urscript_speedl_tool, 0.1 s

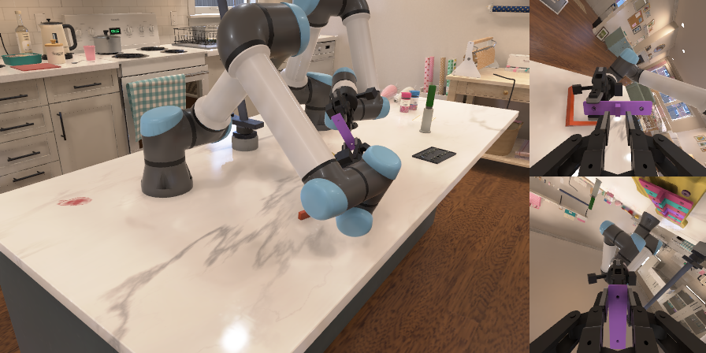R 232 355 1024, 15 -26 96, -84 48 26, 25. L 220 304 1082, -14 26 -96, -53 -83 -15, 22. Camera 516, 0 39 92, 100 -1 0

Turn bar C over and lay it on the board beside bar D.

speedl(in_tool([0.000, 0.000, 0.000, 0.00, 0.00, 0.00]), a=5) # right
rq_move(211) # right
speedl(in_tool([0.003, -0.002, 0.041, 0.00, 0.00, 0.00]), a=5) # left
rq_move(189) # left
